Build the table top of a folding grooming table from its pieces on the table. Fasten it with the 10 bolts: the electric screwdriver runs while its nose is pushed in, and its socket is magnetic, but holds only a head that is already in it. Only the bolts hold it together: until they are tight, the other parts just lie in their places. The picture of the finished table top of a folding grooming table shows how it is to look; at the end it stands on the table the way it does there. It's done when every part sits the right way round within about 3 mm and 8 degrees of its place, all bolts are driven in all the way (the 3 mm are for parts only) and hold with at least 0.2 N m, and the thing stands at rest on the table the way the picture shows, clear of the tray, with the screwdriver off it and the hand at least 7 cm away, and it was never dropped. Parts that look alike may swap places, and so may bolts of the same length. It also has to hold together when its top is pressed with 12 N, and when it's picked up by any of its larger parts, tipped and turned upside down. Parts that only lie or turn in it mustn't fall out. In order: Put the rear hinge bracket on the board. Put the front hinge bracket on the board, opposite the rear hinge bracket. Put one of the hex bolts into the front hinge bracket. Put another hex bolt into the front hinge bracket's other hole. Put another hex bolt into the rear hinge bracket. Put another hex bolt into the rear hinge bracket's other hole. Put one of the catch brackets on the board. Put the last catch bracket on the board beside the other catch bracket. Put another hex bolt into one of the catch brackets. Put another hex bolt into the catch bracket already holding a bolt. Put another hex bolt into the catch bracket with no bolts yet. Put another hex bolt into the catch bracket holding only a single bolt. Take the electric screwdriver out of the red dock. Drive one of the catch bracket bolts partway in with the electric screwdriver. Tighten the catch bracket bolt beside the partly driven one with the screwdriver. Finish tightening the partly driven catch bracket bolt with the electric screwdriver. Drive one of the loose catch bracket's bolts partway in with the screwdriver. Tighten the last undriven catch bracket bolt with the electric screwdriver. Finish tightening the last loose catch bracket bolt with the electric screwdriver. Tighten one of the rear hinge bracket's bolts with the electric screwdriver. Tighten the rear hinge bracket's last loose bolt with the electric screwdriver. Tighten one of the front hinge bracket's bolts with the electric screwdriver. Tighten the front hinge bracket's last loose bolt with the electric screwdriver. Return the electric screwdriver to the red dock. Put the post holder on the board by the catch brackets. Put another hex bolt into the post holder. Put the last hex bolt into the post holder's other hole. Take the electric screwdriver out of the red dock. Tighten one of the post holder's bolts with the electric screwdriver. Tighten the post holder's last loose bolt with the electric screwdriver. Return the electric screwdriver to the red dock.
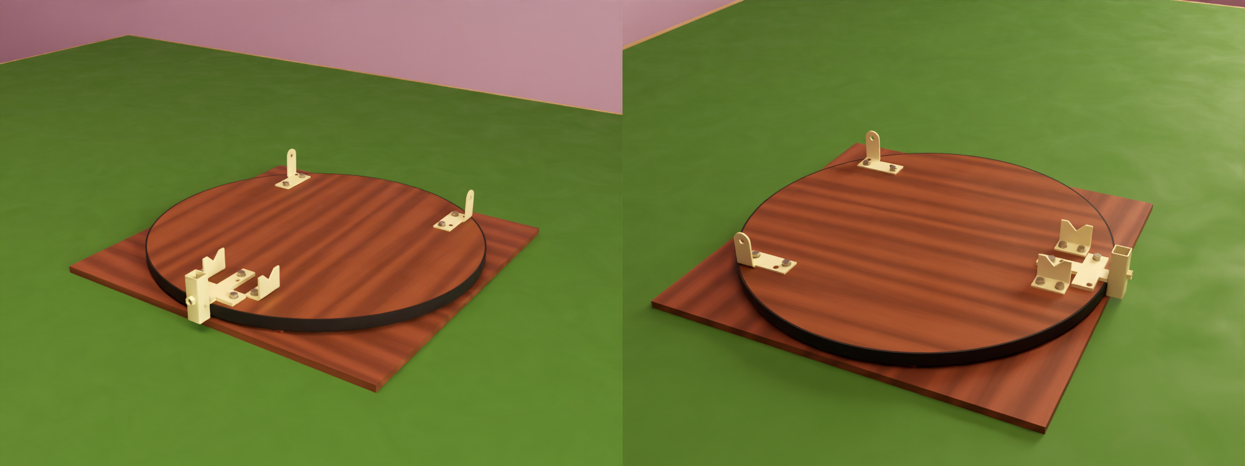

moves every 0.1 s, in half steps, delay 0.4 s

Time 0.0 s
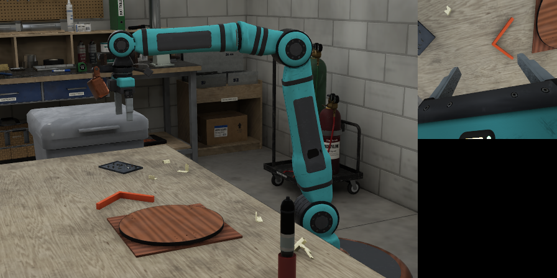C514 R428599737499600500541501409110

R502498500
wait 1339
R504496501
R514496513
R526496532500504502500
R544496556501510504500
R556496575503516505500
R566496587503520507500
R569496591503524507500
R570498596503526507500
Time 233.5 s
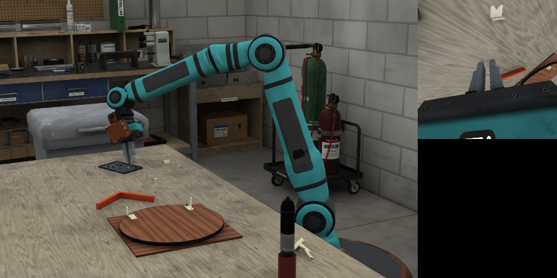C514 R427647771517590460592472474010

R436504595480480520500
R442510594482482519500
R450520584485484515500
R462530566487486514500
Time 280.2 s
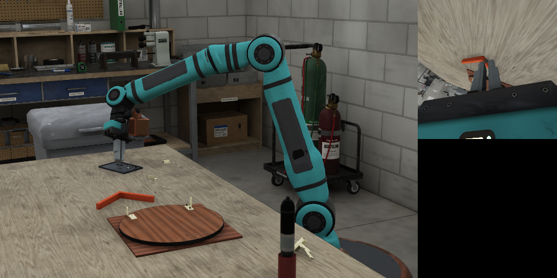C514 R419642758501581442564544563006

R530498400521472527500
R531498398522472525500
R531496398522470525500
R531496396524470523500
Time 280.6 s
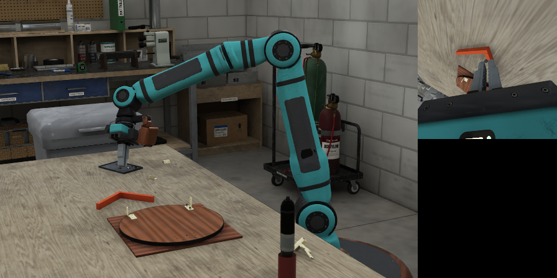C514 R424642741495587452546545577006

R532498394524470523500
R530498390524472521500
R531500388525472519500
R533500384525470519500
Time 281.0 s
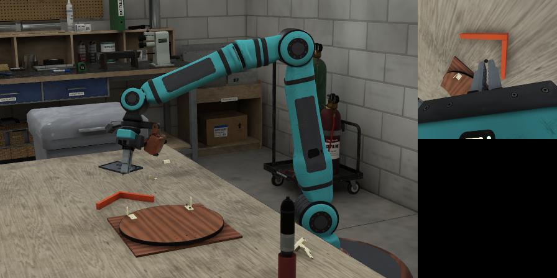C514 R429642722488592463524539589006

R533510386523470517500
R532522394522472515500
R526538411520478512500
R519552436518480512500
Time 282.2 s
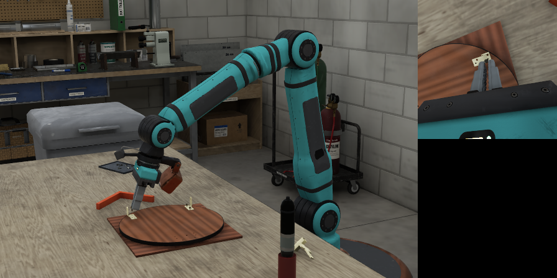C514 R442655674470595491472500596006

hold
hold
hold
hold
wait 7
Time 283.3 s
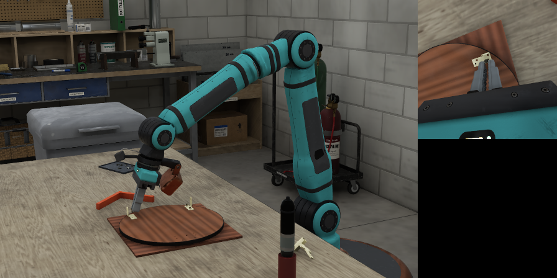C514 R442656673470595492472500596006

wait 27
R502500502
R499504504
R499508504498500500500
R499508504
hold
R500500502
R500500502
R502502502
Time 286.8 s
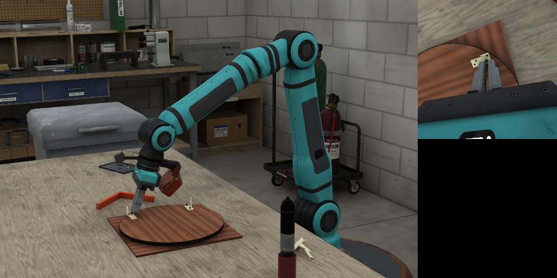C514 R442657674470595491472500596006

R502502502
hold
hold
hold
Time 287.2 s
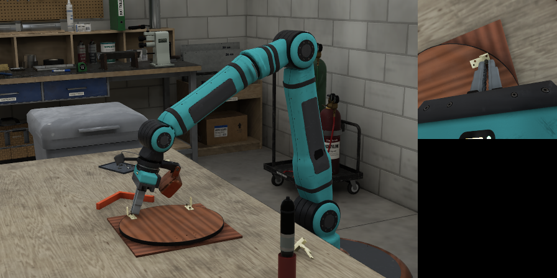C514 R442658674470595491472500596006

hold
hold
hold
hold
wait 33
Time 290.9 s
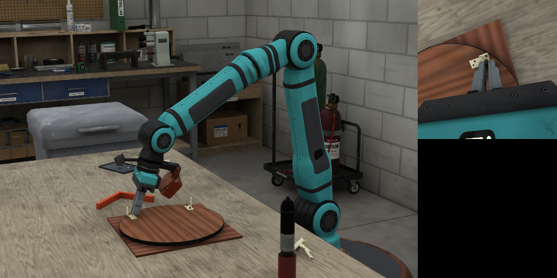C514 R442659674471595491472501596006

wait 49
R500498500500500500504
hold
R500490502
R501468504500502500500
R500450518496506499500
R496442548489516496500
R492452580484524491500
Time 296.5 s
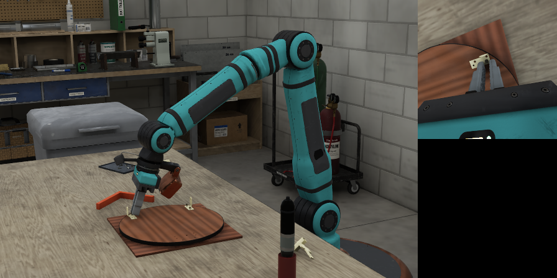C514 R442659674471595491472500596010

R490468602480528488500
R490482612478532485500
R489492616478534485500
R489496616478534485500
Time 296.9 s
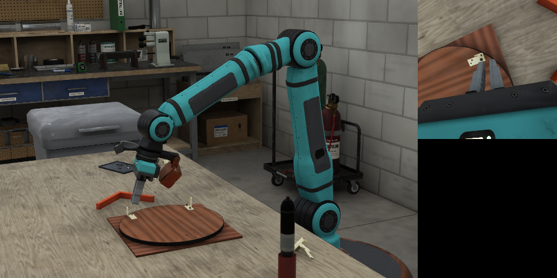C514 R441650679472595489478505597010

R489500614479534484500
R488500610479534482500
R488498608479534482500
R489494604482534480500
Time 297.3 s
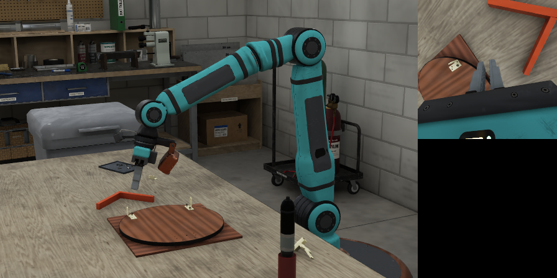C514 R439647700477595481500520598010

R489492604482534480500
R488494602482534478500
R490498602482534478500
R490500602484534476500
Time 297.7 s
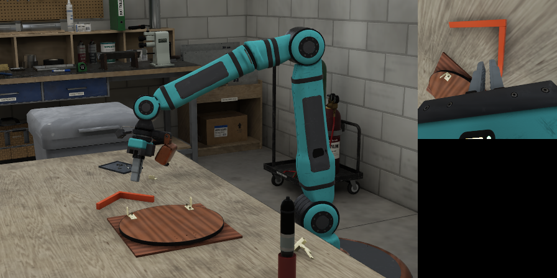C514 R437648721483594471524532592010

R488498600484532476500
R488498600484532476500
R490498600485532474500
R492496602485532474500
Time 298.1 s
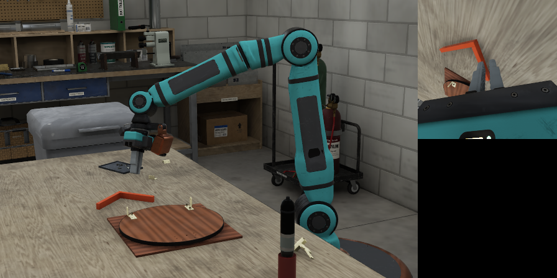C514 R434647740489592463548538579010

R492496602485532473500
R489496604487530473500
R489496606487530471500
R488496610487530471500
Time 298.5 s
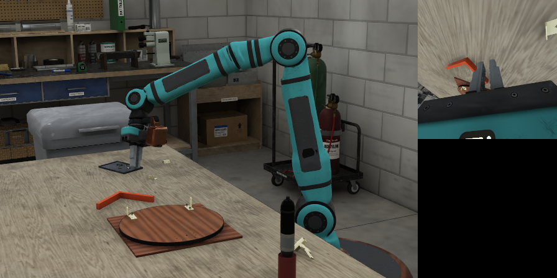C514 R432647760495589455569536563010

R487500614487530471500
R487504616488528469500
R487508614489526471500
R490514602491524472500
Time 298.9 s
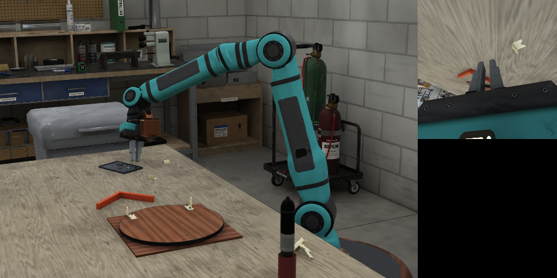C514 R430647780501585447586527544010

R494526582493520476500
R494536558494516480500
R498540532496512487500
R499532514498508491500
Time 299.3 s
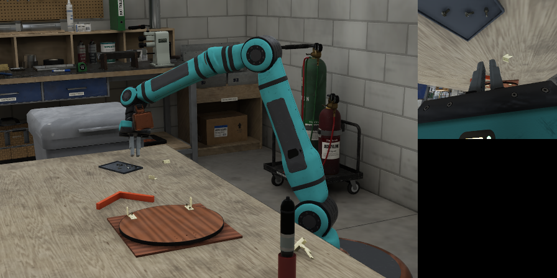C514 R427648801506579439596512525010

R502518502
hold
hold
hold
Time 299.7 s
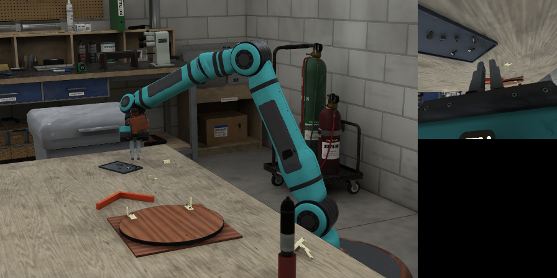C514 R426655812509576435599501515010

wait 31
R502502500488500498500
R500506500476500495500
R500512502468500496500
R500514502466498495500
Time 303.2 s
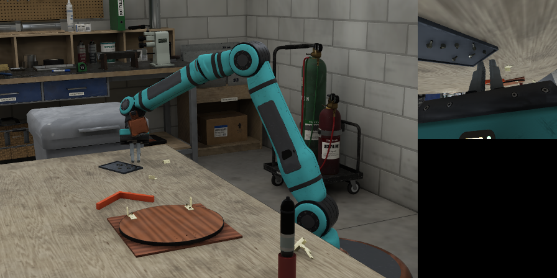C514 R426657812509575435599500514010

R502512502470498496500
R502514502476500495500
R502508500484500497500
hold
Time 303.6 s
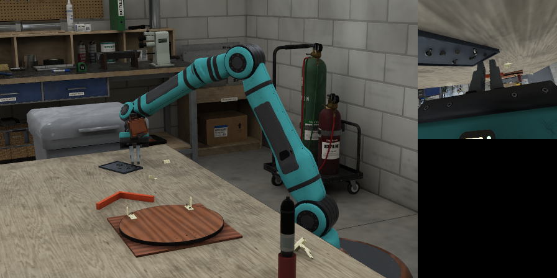C514 R426659812511565425599500514010

hold
R502496498500500500496
hold
R502496498500500500497
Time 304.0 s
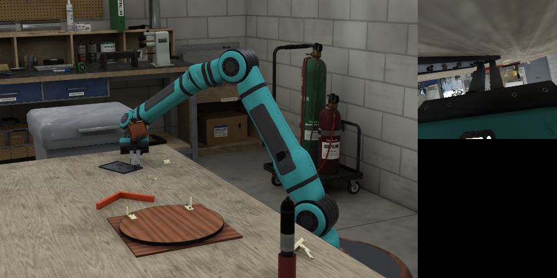C514 R426662812513553416599499515010

hold
hold
hold
hold
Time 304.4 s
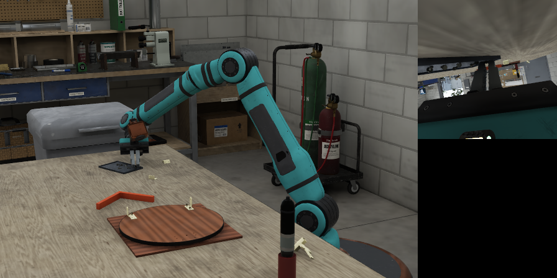C514 R426661812513553416599499515006

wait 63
R502492498
R501476494502500500500
R501454486505500503500
R505436466511500504500
R509430445515500505500
R514446419520500504500
R515464403524500505500
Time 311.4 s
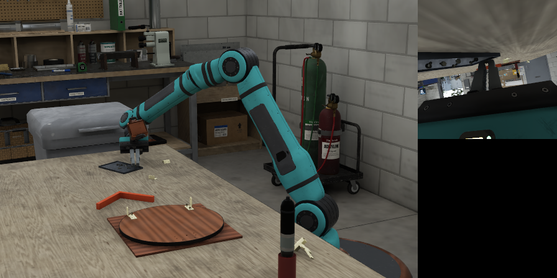C514 R426660812513553416599499515006

R518482389525498505500
R517490385525498507500
R517496385527498507500
R517496387527500507500
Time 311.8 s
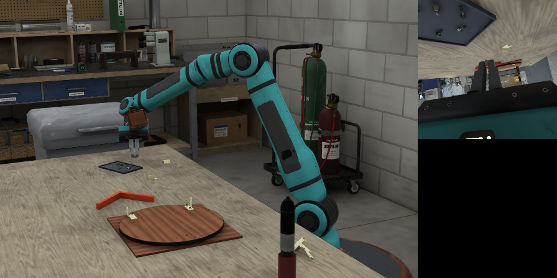C514 R427648800512562423599500515006

R516494389529500508500
R518496389529498508500
R520496392529498508500
R520496392529498508500
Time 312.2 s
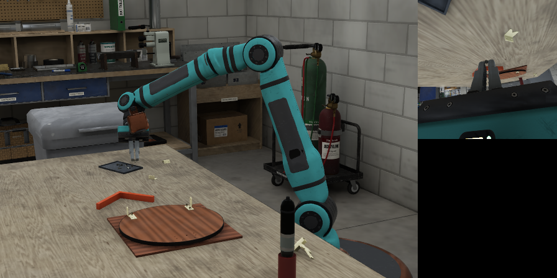C514 R429647779510575435599501516006

R516494391529498508500
R512496390529498506500
R512498390529498506500
R514500391529500506500
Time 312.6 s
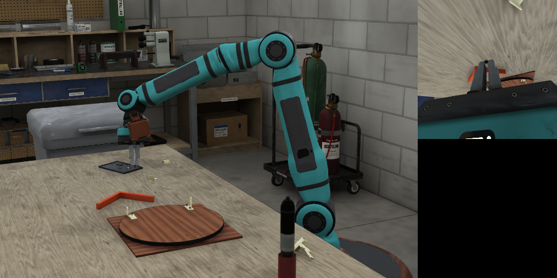C514 R432647759507587450598503518006

R516498389529498508500
R515498387529498508500
R515496387527498507500
R512496388527498506500
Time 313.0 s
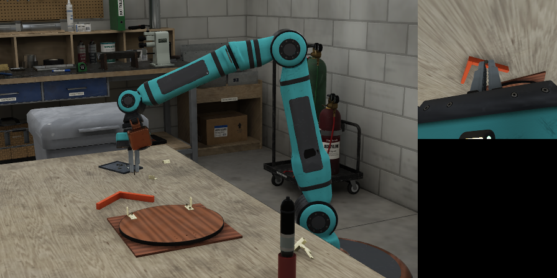C514 R434647741504594466598503519006

R514494391527498506500
R516494391527498506500
R518492389527498506500
R518492389525498505500
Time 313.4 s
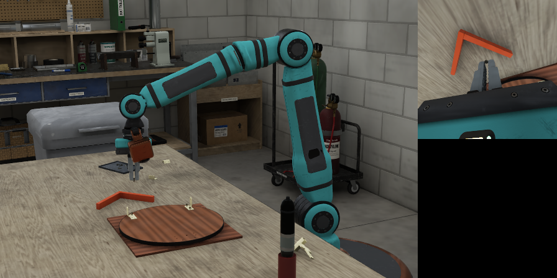C514 R437647717499599487598503521006

R516500389525498505500
R514504391524498505500
R515510395524498505500
R513514403522500504500
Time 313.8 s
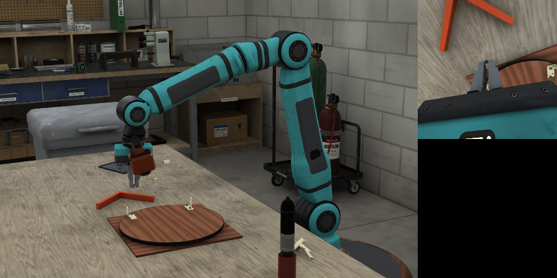C514 R439646696496600505597503523006

R514528421518500504500
R509538445514500501500
R506542471
R502538488504498501500
